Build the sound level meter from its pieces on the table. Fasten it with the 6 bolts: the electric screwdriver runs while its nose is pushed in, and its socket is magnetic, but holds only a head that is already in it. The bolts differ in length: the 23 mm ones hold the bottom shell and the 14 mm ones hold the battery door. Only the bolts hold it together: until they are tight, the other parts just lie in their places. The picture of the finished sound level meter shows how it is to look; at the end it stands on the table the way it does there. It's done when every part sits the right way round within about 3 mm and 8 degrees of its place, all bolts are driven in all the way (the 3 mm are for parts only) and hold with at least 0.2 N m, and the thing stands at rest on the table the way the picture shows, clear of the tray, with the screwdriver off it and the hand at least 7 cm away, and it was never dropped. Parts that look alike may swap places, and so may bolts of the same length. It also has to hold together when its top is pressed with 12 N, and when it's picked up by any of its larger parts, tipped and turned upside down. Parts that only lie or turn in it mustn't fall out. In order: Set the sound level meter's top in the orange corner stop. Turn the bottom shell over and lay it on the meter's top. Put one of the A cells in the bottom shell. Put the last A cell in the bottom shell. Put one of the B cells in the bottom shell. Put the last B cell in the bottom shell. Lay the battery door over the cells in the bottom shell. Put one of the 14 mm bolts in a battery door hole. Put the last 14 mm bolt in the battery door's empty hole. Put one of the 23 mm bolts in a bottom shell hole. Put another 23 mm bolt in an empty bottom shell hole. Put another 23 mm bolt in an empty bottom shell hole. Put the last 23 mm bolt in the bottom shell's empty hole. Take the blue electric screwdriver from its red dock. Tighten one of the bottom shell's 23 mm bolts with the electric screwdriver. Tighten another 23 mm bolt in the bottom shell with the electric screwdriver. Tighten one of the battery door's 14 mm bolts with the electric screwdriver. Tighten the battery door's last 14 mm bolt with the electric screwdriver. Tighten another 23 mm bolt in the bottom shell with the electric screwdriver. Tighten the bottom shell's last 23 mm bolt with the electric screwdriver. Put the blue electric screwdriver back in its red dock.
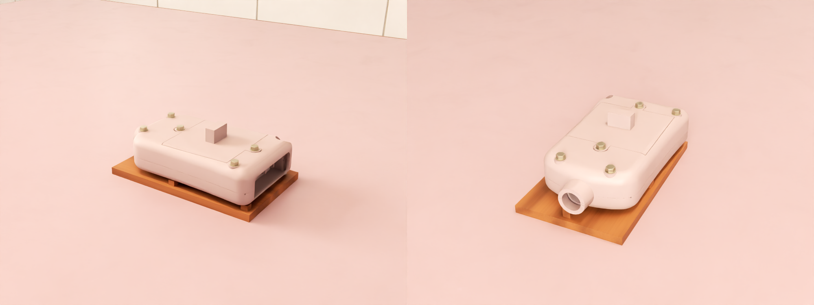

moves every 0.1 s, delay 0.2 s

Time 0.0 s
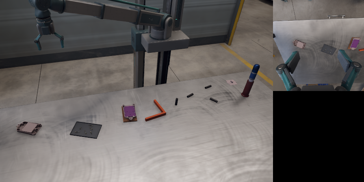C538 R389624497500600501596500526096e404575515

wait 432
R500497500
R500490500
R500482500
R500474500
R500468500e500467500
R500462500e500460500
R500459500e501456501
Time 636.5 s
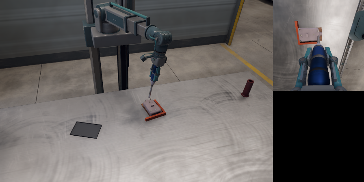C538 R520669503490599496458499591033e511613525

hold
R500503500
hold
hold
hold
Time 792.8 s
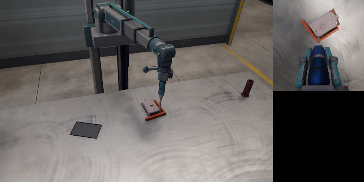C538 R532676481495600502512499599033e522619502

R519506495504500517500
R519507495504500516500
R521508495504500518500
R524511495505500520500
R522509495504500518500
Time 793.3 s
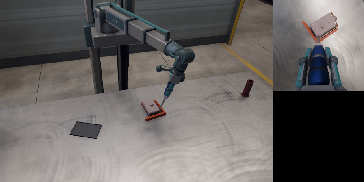C538 R541678479470595507513496599033e543623495

R515505497
R509499498501500504500
R506493499
R508486501
R512481504499500499500
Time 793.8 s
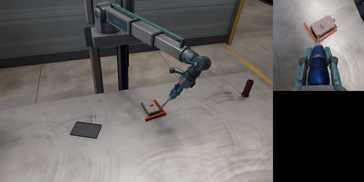C538 R547679478455589511513495599033e557627491

R523479509499500498500
R537478514499500496500
R550479518499500495500
R557480522499500494500
R559482523499500494500
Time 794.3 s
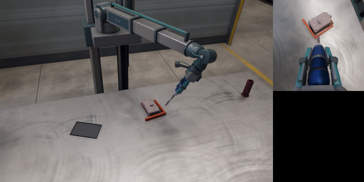C538 R559671482459591509513496599033e566619496

R560483523499500494500
R561486523499500494500
R562488522499500493500
R562489523498500493500
R561489523498500493500
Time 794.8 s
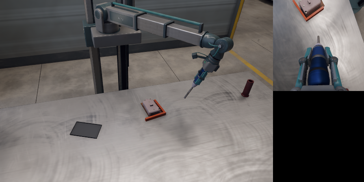C538 R585664492467594508513496599033e585611505

R561489524499501494500
R562489524499501494500
R563488524499500493500
R563488524498500493500
R562487524498500493500
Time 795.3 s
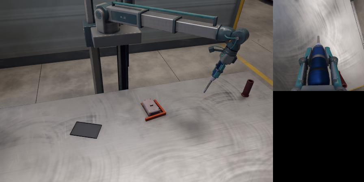C538 R612660503476597506513497599033e605606514

R563487525499500493500
R562487525499500494500
R562487524499500493500
R561488523498500493500
R561489523498500493500
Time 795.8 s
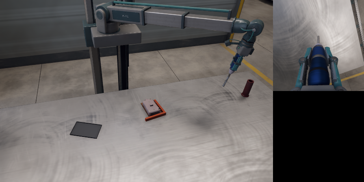C538 R639654514485599504513498599033e625600524

R561490524499500493500
R561490524499500494500
R559494523499499494500
R555501521498500494500
R543516516499500495500
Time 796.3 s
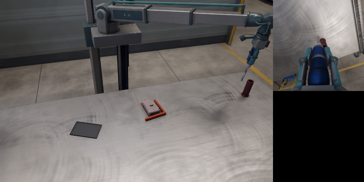C538 R665650524494600501512499599033e645596534

R524532509
R509545503
R502553501
R501551501
R502545502
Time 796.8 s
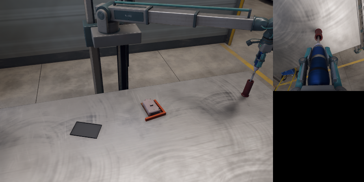C538 R676664528499600501513500599033e654608538

R501535502
R499525501
R498518500
R498515499
R499512499
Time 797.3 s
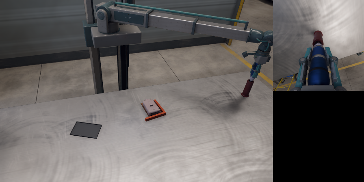C538 R676680529499600501512500599033e654622539

hold
R500502500
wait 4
R500503500500500500515
R500503500500500500507
hold
hold
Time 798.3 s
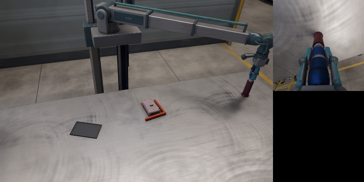C538 R676682528499600501513500599033e654625538

R500501500500500500516
hold
hold
hold
R500499500
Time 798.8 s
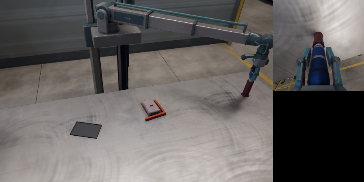C538 R676683528499600500513500599053e654625538

R501491501
R501480501
R501464500
R500454500
R500448499
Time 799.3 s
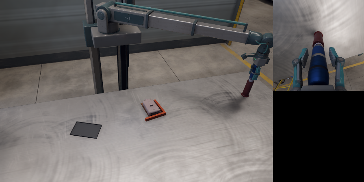C538 R676679529499600501513500599056e654620539

R499447499
R499455499
R499465500
R500481500
R500491501
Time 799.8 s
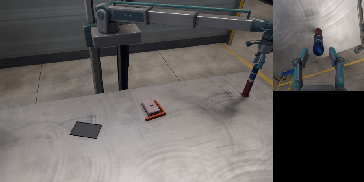C538 R676658528499600500513500599056e654601538

hold
R500500500
hold
hold
hold
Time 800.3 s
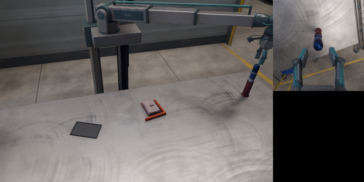C538 R676654528499600501512500599056e654599538

hold
hold
hold
hold
hold
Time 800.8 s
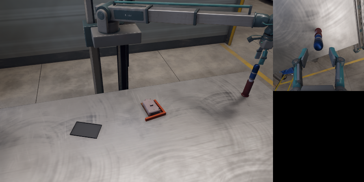C538 R676654528499600501512500599056e654599538

done
